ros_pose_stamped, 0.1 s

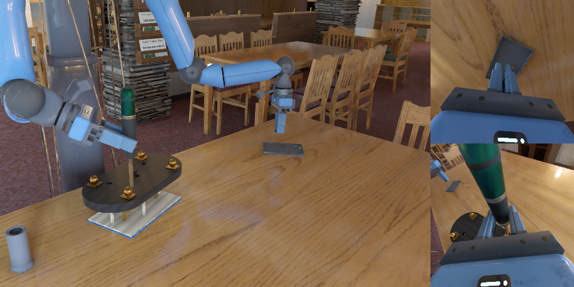R 543 -82 243, 38 81 -45, 91 -42 0, 30. L 355 582 85, 8 -5 -100, -88 46 -10, 9. Base. Camera 1291 -403 573, -74 55 -38, 58 81 3
right_pose: {position: {x: 0.5429, y: -0.0822, z: 0.2432}, orientation: {x: -0.718, y: -0.458, z: -0.442, w: 0.281}}
right_gripper: {position: 0.0299}
left_pose: {position: {x: 0.3552, y: 0.5819, z: 0.0852}, orientation: {x: -0.517, y: 0.854, z: -0.043, w: 0.022}}
left_gripper: {position: 0.0087}
base: {forward: 0.0000, left: 0.0000, turn_left: 0.000}

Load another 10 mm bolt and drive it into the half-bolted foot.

right_pose: {position: {x: 0.5426, y: -0.0822, z: 0.2440}, orientation: {x: -0.717, y: -0.459, z: -0.443, w: 0.281}}
right_gripper: {position: 0.0000}
left_pose: {position: {x: 0.3466, y: 0.6236, z: 0.0769}, orientation: {x: -0.510, y: 0.860, z: -0.011, w: 0.008}}
left_gripper: {position: 0.0097}
base: {forward: 0.0000, left: -0.0001, turn_left: 0.000}
